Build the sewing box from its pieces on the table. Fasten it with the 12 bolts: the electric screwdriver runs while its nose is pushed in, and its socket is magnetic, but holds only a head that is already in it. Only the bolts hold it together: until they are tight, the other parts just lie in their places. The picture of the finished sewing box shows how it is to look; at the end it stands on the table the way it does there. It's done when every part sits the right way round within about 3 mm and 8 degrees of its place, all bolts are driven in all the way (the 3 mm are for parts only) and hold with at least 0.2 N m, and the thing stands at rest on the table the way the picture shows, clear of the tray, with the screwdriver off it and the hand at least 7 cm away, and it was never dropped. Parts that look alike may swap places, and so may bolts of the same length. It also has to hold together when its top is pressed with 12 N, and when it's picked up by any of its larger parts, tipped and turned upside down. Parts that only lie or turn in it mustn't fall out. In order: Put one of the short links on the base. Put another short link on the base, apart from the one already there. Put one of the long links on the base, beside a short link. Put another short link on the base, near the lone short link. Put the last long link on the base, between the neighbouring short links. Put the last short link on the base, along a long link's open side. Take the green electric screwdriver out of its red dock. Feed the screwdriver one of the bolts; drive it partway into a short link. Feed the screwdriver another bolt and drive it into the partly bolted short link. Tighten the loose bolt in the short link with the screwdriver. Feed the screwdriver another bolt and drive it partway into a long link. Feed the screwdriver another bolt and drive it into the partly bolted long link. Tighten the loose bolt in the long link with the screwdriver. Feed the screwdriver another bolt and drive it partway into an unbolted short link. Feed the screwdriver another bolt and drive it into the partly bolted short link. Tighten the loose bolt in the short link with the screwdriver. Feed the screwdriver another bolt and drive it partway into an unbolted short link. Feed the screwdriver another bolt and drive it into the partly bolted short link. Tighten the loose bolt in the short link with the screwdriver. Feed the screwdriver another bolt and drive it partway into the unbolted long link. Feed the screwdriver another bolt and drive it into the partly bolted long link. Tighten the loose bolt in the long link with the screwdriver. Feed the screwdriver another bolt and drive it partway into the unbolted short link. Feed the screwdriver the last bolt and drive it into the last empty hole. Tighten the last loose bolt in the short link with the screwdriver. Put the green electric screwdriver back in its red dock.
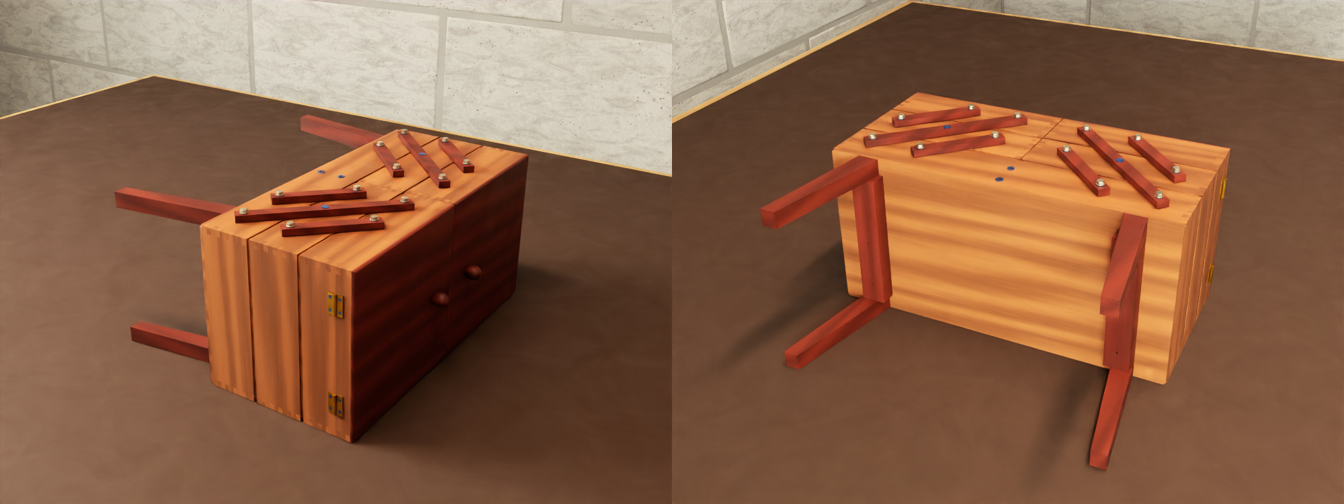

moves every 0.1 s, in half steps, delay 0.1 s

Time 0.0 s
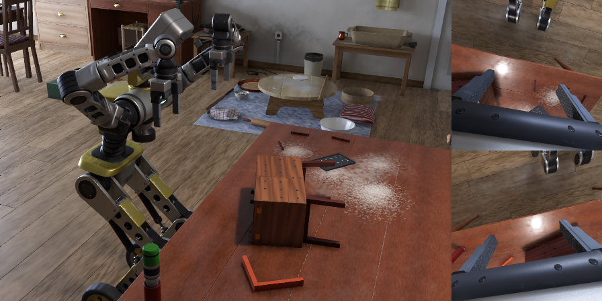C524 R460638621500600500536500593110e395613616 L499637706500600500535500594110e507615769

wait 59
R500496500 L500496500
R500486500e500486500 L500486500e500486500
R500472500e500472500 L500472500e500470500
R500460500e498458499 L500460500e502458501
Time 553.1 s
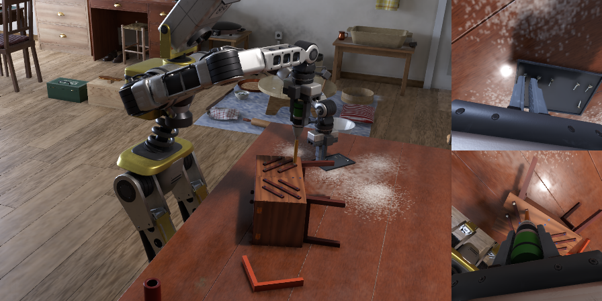C524 R560642630500600500563500422037e503587586 L596714711500600500588500547009e551629759

R500506500
R501506498
R501506498
hold
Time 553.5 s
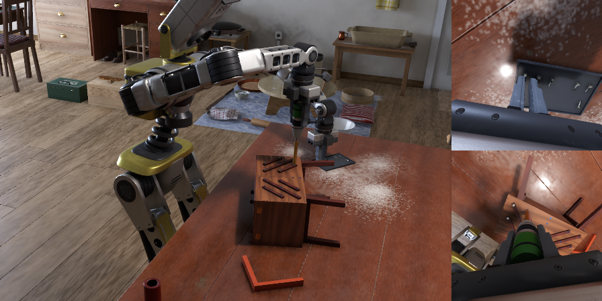C524 R560643630500600500559500419037e503588585 L596714711500600500588500547009e551629759

R503508499
R503510499e500498504
R501514498
R501514498
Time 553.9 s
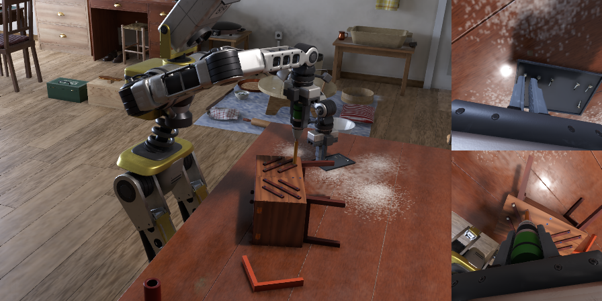C524 R560644630500600501559500419037e503587586 L596714711500600500588500547009e551629759

R499516497
hold
hold
hold
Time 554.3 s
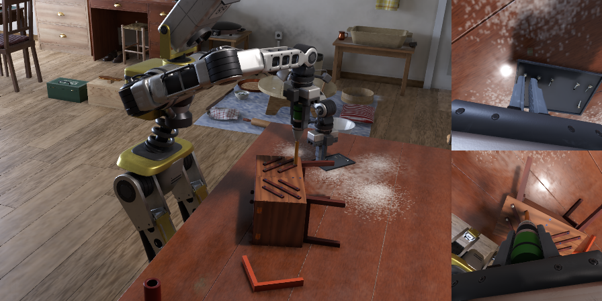C524 R560644629500600500559500419037e502587586 L596714711500600500588500547009e551629759

hold
hold
hold
hold
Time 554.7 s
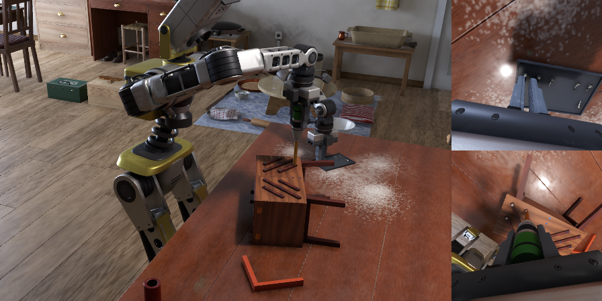C524 R560644630500600501559501419037e503587586 L596714711500600500588500547009e551629759

hold
hold
hold
hold
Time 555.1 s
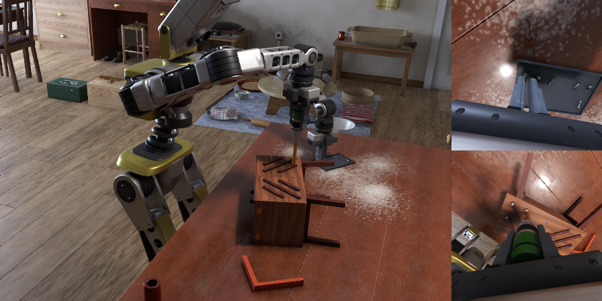C524 R559644630499600501559501419037e503588586 L596714711500600500588500547009e551629759

hold
hold
hold
hold
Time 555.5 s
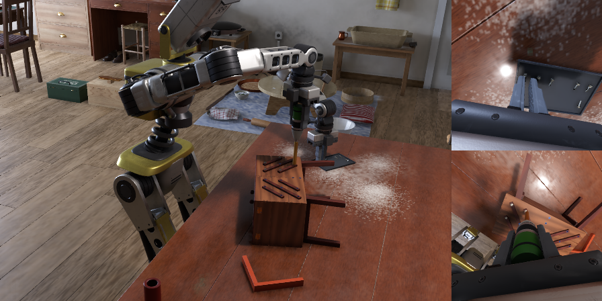C524 R559644630499600500559501419037e503587586 L596714711500600500588500547009e551629759

hold
hold
hold
hold
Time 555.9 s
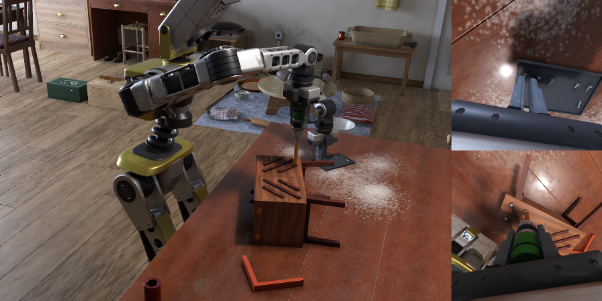C524 R559644629499600500559500419037e503587586 L596714711500600500588500547009e551629759

hold
hold
hold
hold
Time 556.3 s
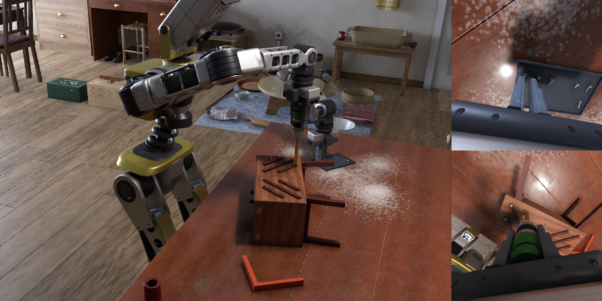C524 R559644629499600499559500419037e503587586 L596714711500600500588500547009e551629759

hold
hold
hold
hold
